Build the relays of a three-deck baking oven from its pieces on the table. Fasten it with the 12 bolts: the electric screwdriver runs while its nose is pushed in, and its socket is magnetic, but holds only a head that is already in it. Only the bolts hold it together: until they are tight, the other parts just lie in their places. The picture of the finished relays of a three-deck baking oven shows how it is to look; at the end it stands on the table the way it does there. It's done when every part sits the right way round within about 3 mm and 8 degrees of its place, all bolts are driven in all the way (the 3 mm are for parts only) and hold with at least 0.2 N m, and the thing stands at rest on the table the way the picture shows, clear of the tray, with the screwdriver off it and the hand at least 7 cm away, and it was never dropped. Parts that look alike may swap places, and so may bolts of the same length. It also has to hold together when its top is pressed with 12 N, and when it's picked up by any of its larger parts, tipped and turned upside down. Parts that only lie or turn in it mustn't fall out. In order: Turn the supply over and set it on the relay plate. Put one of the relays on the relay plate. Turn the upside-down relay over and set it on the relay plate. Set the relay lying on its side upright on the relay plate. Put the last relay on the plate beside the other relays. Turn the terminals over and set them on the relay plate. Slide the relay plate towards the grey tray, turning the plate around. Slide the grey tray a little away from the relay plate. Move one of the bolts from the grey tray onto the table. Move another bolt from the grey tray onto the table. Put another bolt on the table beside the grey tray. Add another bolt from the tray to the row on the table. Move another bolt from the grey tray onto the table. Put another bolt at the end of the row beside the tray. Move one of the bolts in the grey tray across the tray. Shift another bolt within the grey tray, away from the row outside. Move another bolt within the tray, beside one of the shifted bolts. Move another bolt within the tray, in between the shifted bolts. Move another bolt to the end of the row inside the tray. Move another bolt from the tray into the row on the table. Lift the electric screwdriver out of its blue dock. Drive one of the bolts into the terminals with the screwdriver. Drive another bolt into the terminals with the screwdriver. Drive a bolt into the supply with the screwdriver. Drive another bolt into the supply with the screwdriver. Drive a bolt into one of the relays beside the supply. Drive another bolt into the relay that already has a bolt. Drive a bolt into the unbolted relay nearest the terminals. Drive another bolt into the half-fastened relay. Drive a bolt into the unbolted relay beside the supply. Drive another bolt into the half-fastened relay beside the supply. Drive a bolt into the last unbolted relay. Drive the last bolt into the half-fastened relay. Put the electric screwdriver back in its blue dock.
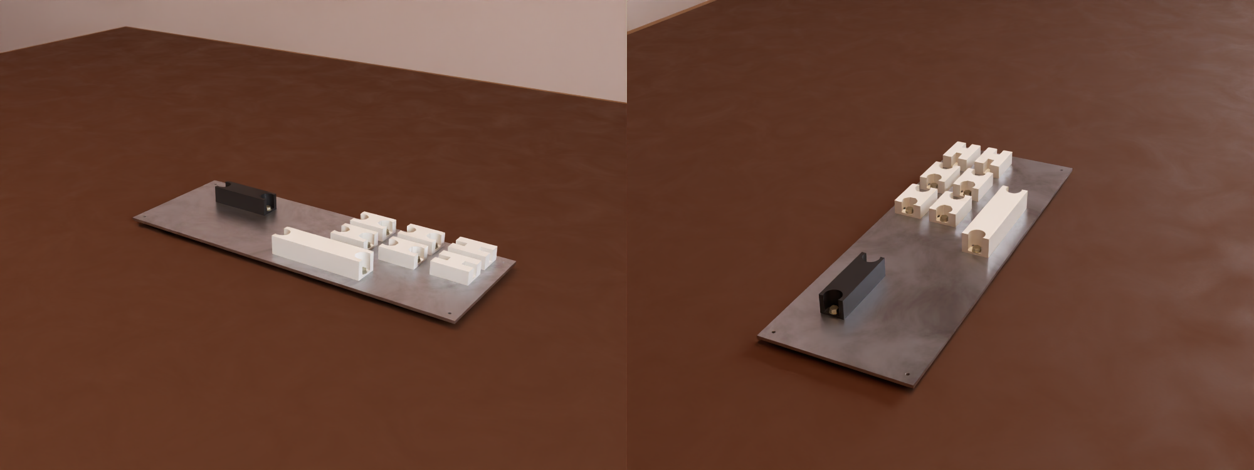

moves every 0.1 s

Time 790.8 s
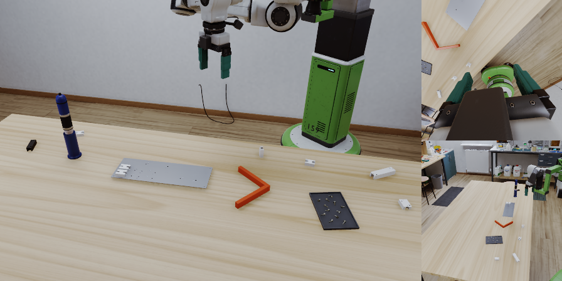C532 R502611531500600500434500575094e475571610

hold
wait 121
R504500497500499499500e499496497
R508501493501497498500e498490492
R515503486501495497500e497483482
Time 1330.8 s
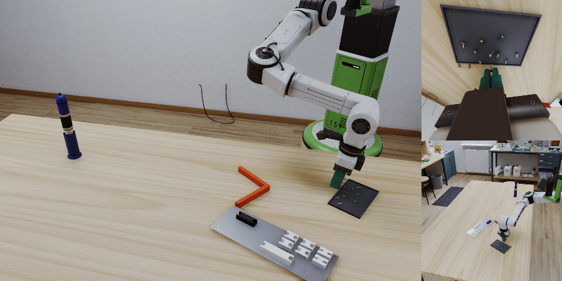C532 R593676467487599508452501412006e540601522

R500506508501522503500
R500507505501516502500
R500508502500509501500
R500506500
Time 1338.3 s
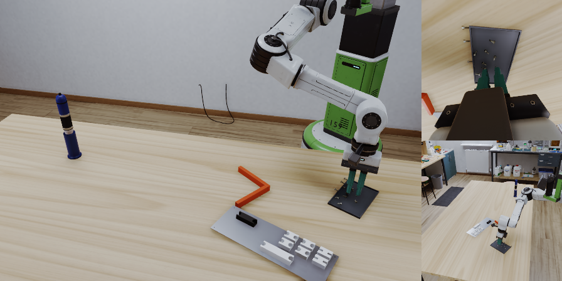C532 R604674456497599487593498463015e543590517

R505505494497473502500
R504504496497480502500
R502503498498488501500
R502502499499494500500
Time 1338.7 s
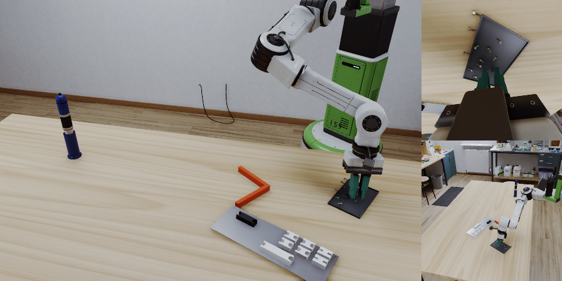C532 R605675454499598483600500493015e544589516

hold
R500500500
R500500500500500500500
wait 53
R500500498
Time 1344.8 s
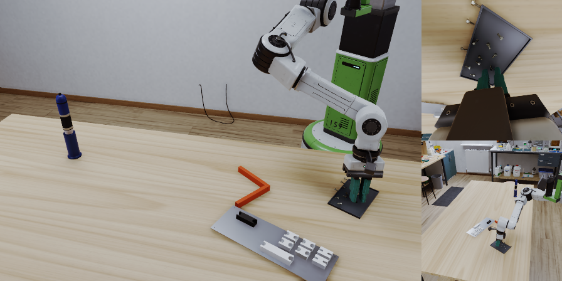C532 R605677451499598483600500495015e545590515

R500506497
R500505498
R500503499
hold
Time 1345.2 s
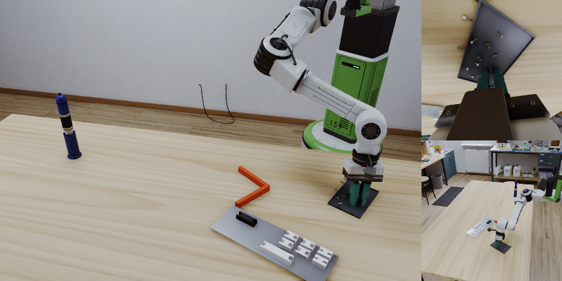C532 R605679450499598482600500495015e546592515

hold
R500500501500500500491
hold
hold
hold
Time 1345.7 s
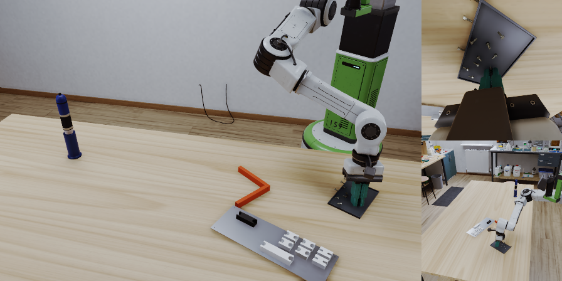C532 R605679450499598482600500495007e546592515

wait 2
R500499500
R500496500
R500494500
R500493500
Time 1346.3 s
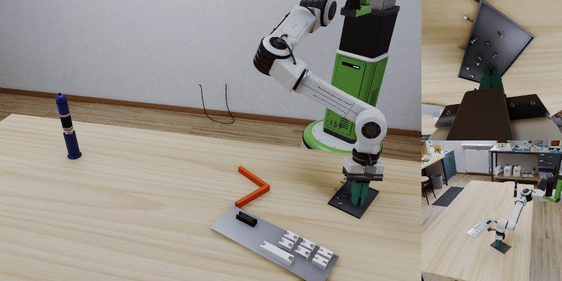C532 R605678450499598482600500495006e546591515

R500494500
R500496500
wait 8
R500499500
hold
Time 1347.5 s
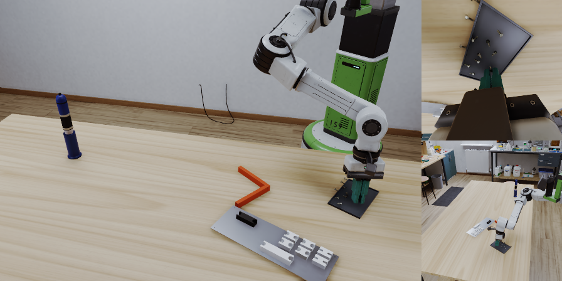C532 R605677450499598482600500495006e545590515

hold
R500499500500501500500
R499498501500503500500
R498498502501508499500e500497500
R495497503502514499500
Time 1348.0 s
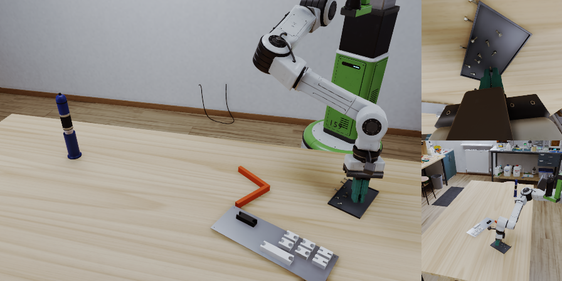C532 R605676451499599483599499489006e545590515

R493497503502521498500
R491497505503528498500
R490496507504533498500
R490497508503535498500e496504503
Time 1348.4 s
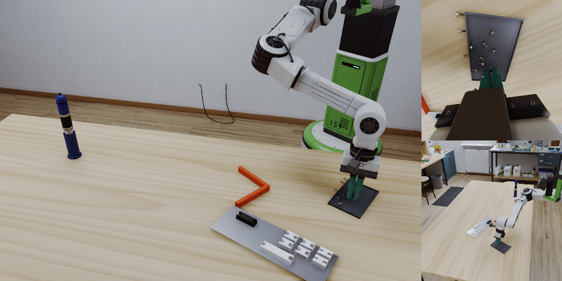C532 R601674452496599488588498453006e544591517

R490498508503535498500
R490498508503535499500
R490498508503535500500
R490499508502535501500e497504503
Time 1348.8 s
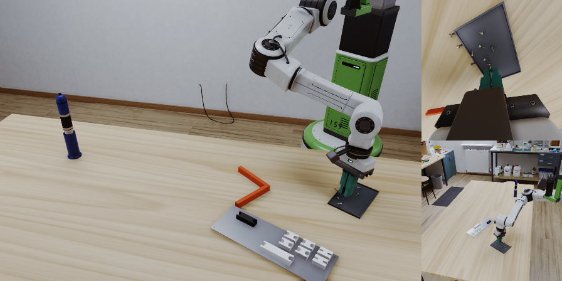C532 R597674456494600495553499415006e542594518

R491500509502535501500
R491501509502535501500
R492502509501535502500e499506503
R492502508501535503500
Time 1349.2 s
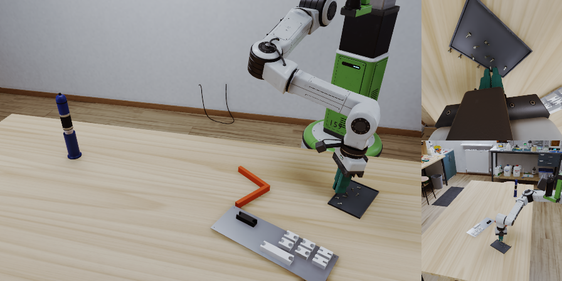C532 R593674460491600501504502400006e541596520

R493503509501535503500
R493504509501535504500
R494503508501532504500e501506501
R495504506500528504500
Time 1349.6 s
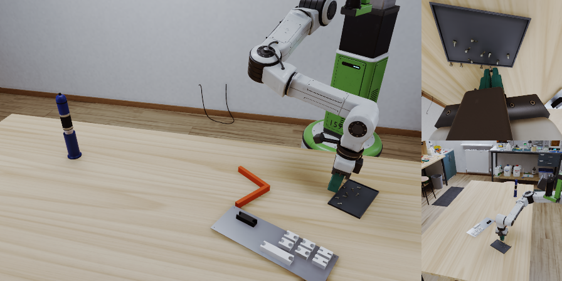C532 R590676463488599508456502410006e541600521

R496505505500522503500
R498507503500515502500
R499507502500509502500
R500506501
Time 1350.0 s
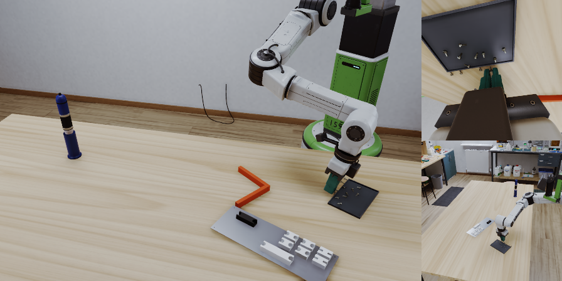C532 R589679465487598511435500424006e542603522

R500505501
hold
R500501500
R500500500
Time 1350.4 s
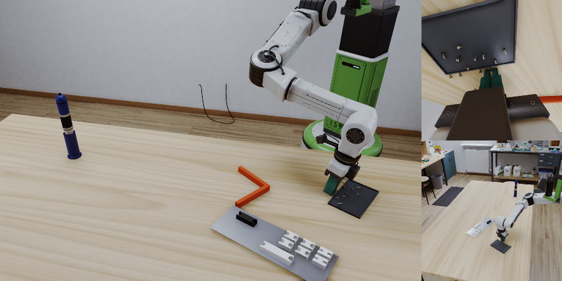C532 R589680465486598511435500424006e542604522

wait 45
R500499500500500500505
hold
hold
hold
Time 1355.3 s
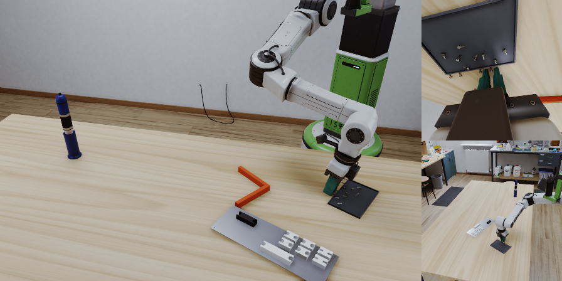C532 R589680465486598511435500424011e542603522

hold
R500499500
R500497500
R500493501
R500490501500501500504
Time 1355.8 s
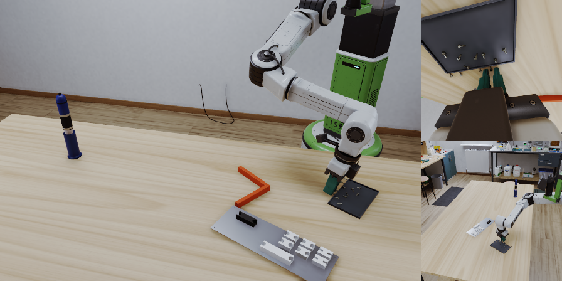C532 R589679465486598511435500424011e542603522

R503488500500504500500e499492498
R505488500501506500500
R509490500502509500500
R511492501502513500500
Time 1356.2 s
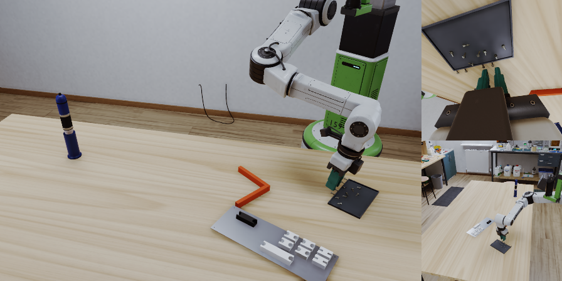C532 R591674465487598514429500430015e542601520

R513495501502516500500
R514497501503517500500
R515498501503518501500
R515498501503518501500
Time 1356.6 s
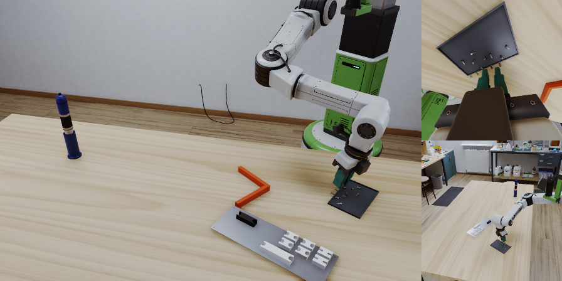C532 R597672465491598520414502450015e547602518

R515500502503518502500e512501493
R515501501503518502500
R515502501503517502500
R514504501503516502500
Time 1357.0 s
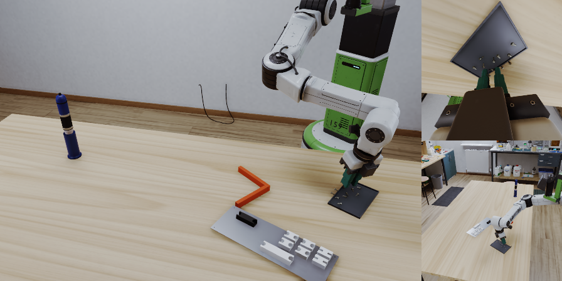C532 R603673465494596526404501474015e552603515

R511504501503513502500
R508503500502511501500
R505503500501507501500
R503503501501504500500
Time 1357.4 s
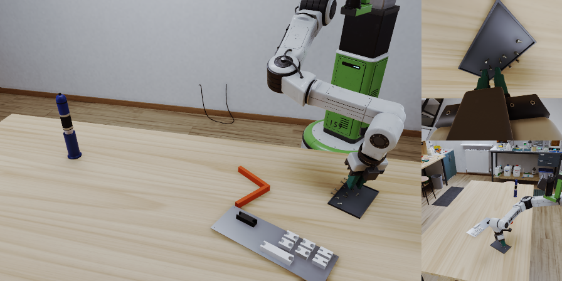C532 R607675466497595530401500490015e555605514

R502501501
R501500500
hold
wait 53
R500500502
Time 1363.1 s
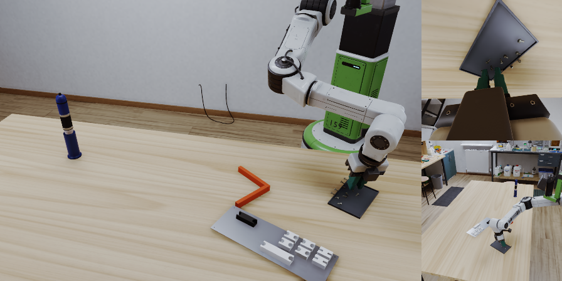C532 R607675466498595531400500491015e556606514

R499501504
R499502506
R499504507
R500506507
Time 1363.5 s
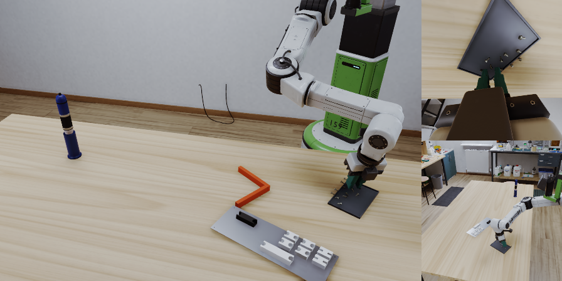C532 R607676468498595531400500491015e554607516

R500507505
R500506502e500500500
R500504501
R500502500
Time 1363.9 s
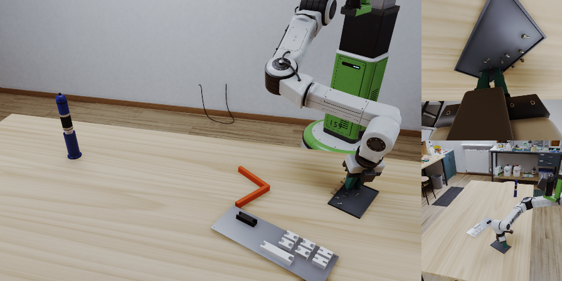C532 R607679469497595531400500491015e554607516

hold
hold
R500500500500500500491
hold
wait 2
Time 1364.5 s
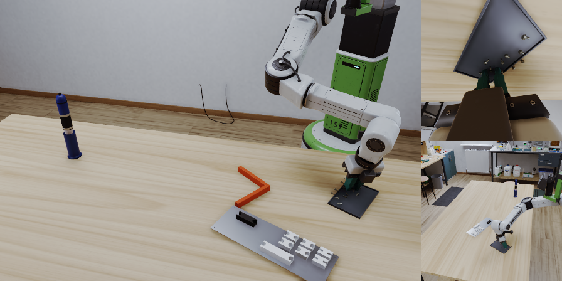C532 R607679469497595531400500491012e554608516

hold
hold
R500498501
R500496501500500500497
R500494500
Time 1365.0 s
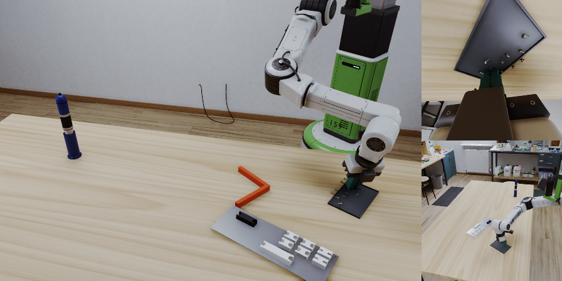C532 R607678469497595531400500491006e554607516

R500493500
R500494500
R500496500
hold
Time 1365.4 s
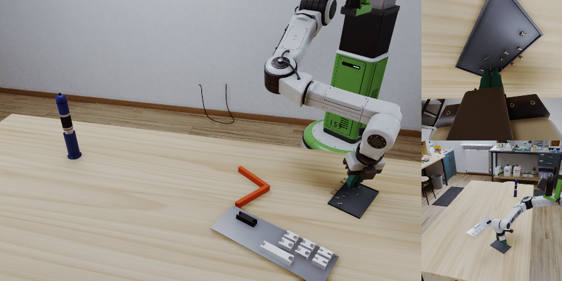C532 R607676469498595531400500491006e553607516

hold
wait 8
R499499500500499500500
R497498499500497500500
R493496498499494500500
